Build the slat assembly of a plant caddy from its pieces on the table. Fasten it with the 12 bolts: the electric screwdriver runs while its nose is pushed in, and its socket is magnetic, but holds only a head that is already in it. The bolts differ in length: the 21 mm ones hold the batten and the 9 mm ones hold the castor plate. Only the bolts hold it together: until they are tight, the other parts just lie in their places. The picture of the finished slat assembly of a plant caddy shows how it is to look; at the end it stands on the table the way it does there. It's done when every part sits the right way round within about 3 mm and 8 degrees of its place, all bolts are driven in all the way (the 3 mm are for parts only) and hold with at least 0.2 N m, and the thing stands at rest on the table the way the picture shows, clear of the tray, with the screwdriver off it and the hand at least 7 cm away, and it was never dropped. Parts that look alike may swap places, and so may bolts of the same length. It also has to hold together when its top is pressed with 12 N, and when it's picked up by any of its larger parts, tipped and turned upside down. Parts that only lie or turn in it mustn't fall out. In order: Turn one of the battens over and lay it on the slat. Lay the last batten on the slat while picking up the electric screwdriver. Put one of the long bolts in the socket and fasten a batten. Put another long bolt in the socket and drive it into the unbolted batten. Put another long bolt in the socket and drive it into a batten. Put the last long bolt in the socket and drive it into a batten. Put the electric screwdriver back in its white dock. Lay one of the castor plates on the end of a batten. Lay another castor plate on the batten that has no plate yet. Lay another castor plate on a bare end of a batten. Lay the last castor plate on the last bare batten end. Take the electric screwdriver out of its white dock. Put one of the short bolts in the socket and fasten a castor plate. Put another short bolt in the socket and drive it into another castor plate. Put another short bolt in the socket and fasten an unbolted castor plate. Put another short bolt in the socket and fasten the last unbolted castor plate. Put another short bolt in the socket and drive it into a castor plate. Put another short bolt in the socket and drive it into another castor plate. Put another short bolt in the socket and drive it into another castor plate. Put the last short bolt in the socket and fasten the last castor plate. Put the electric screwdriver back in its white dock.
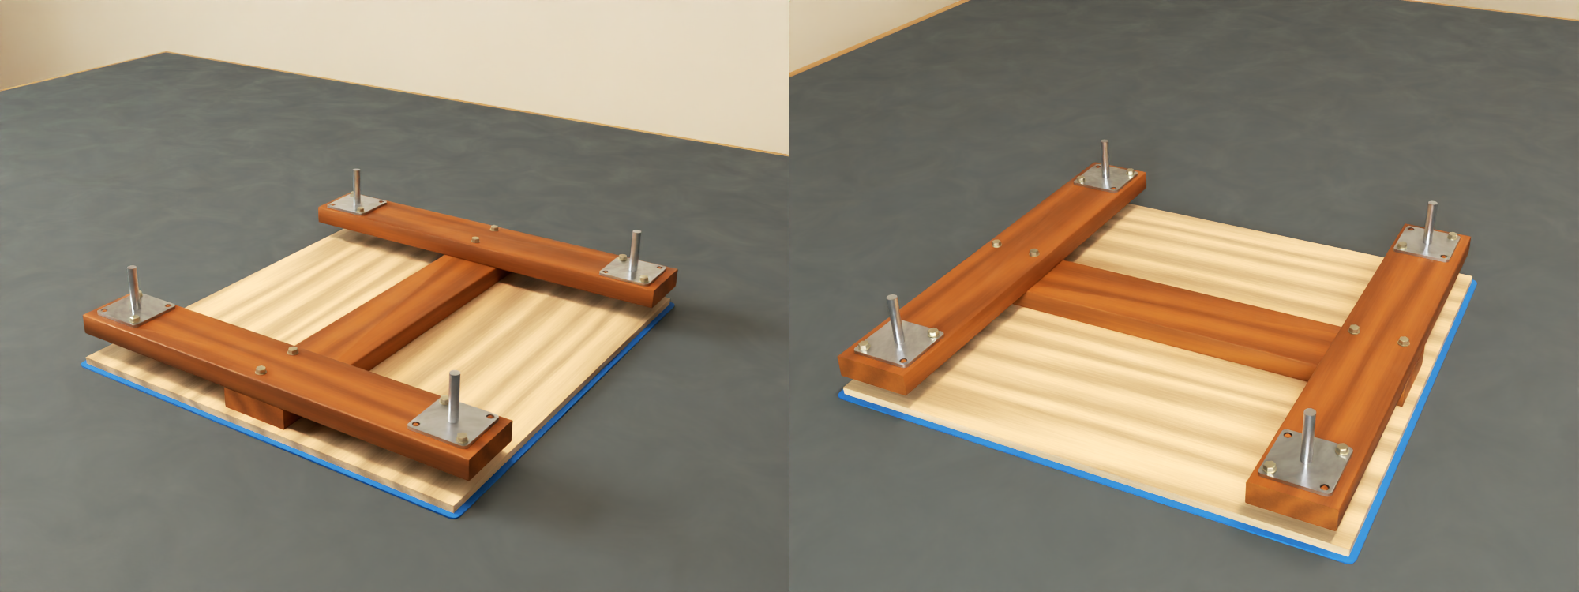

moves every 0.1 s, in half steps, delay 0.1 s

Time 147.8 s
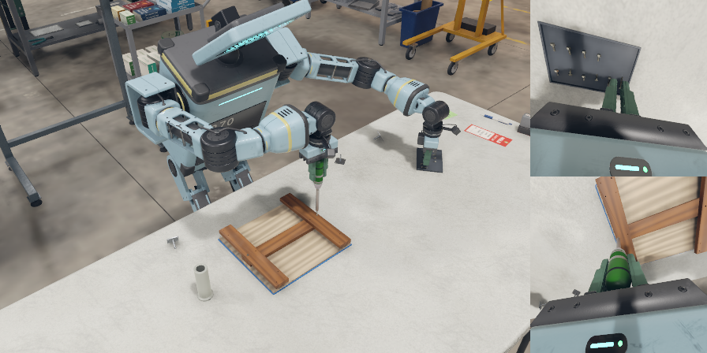C537 R528732555500600500414500448031e459680521 L637775627500600500475500403008e582704679

R500502500
hold
hold
hold
hold
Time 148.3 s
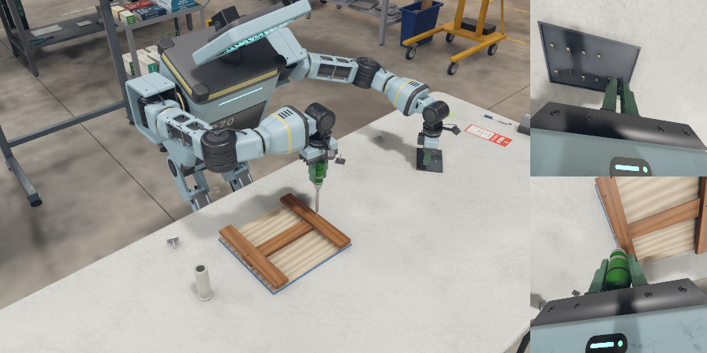C537 R528733555500600500414500448031e459680521 L637775627500600500475500403008e582704679

hold
R500500500
R500508500
R500514500
R500516500
R500516500
R500516500
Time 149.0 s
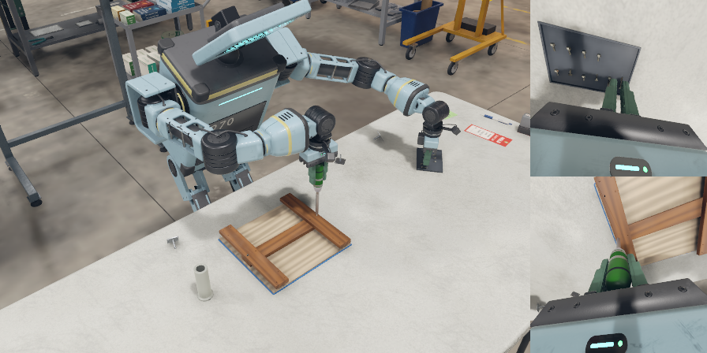C537 R528736555500600500414500448031e459682521 L637775627500600500475500403008e582704679

R500518500
hold
hold
hold
R500510500
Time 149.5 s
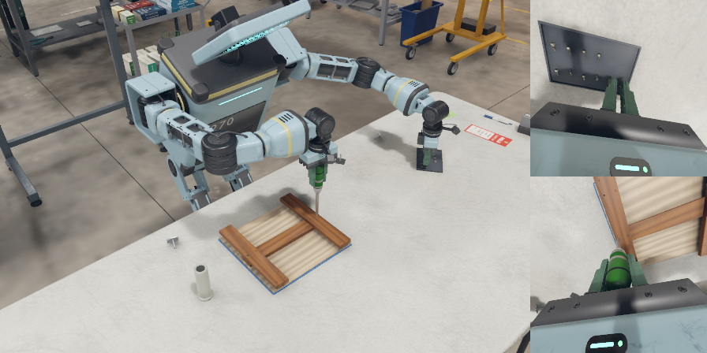C537 R528737555500600500414500448031e459682521 L637775627500600500475500403008e582704679

hold
hold
hold
hold
Re499522498
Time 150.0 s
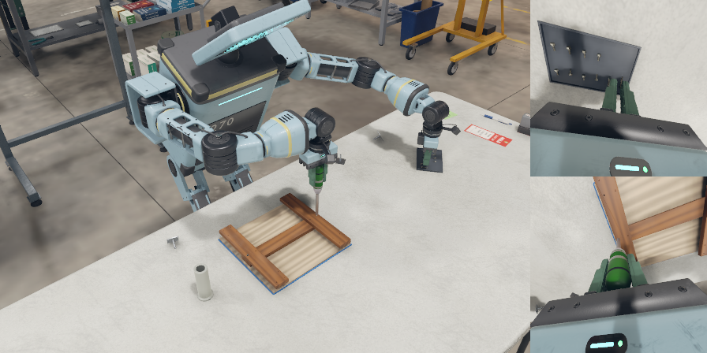C537 R528737555500600500414499448031e459682521 L637775627500600500475500403008e582704679

hold
hold
hold
L501504498
L499516496500502500500
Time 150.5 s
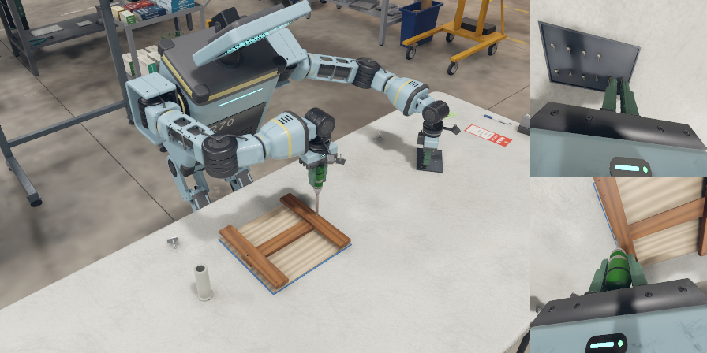C537 R528737555500600500414499448031e459685521 L637774627500600500475500403008e582704679

L500522494
L501514496
L501504498
R500510500
hold
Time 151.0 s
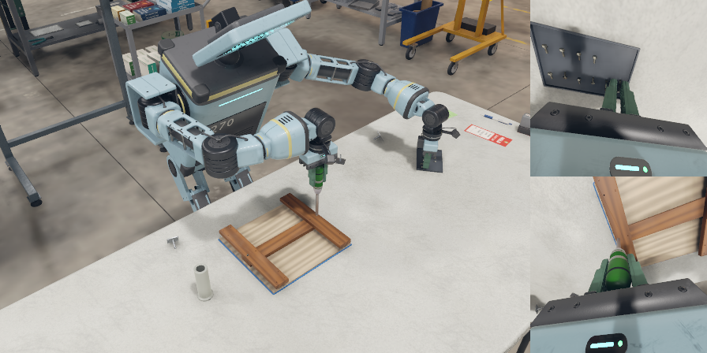C537 R528738555499600500414499448031e459685521 L637778626500600500474500404008e582706678

hold
L500504500
L500510500
L500512500
L500512500
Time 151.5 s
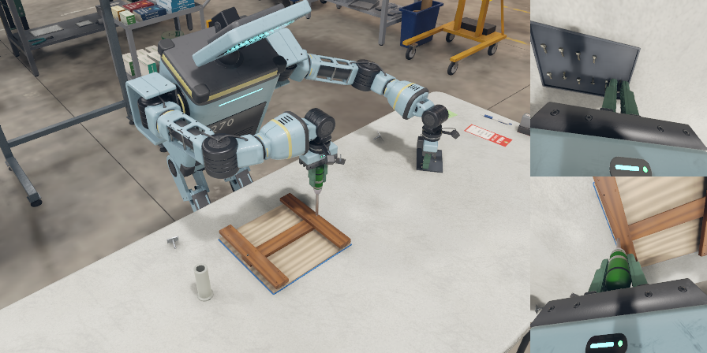C537 R528738555500600500414499448031e459685521 L637778626500600500474500403008e582706678

L500508500499500498500
L500500500500500500500
hold
hold
R500508500
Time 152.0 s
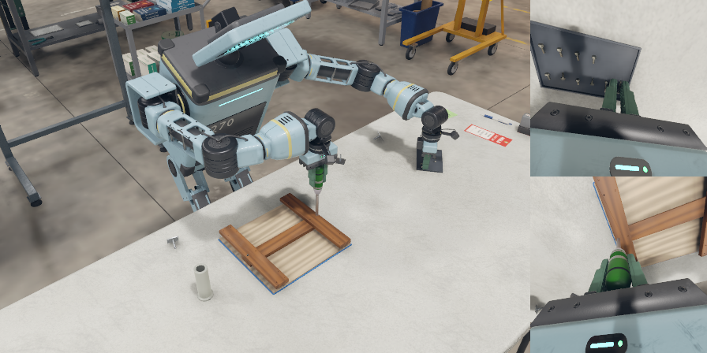C537 R528738555499600500414499448031e459685521 L637779626500600500474500403008e582706678

hold
hold
L502502499500500500492
R500508500
hold
